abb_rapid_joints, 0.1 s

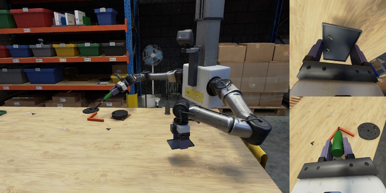R joints 73 64 -70 116 35 -56 -120, 610 -314 189, 89 7 -44, 8 -100 -1, 30. L joints 56 65 -48 113 82 -106 30, 452 379 96, -1 1 -100, 20 98 0, 78. Torso joints 170. Base. Camera 910 1034 583, -37 -88 -31, -92 40 -3
T_ROB_R: MoveAbsJ [73.4,63.6,-69.9,116.1,34.6,-56.2,-120.3], vmax, fine, tool0;
T_ROB_R: g_MoveTo 30.0;
T_ROB_L: MoveAbsJ [56.2,65.5,-47.5,113.4,81.8,-105.9,30.2], vmax, fine, tool0;
T_ROB_L: g_MoveTo 77.8;
Set_torso [170.4];
Set_base [0.0,0.0,0.0];

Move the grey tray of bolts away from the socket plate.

T_ROB_R: MoveAbsJ [73.0,63.6,-70.0,116.0,33.8,-55.8,-119.9], vmax, fine, tool0;
T_ROB_R: g_MoveTo 0.4;
T_ROB_L: MoveAbsJ [60.2,60.5,-52.9,113.2,80.7,-105.5,35.2], vmax, fine, tool0;
T_ROB_L: g_MoveTo 68.0;
Set_torso [174.0];
